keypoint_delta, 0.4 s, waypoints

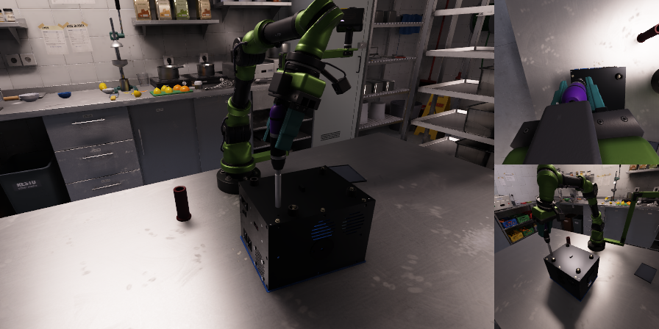R 51 180 495, -34 92 -18, -43 2 90, 34. Camera 524, -1 42 91, 100 3 0

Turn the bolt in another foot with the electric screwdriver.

R500498496485501531515499469
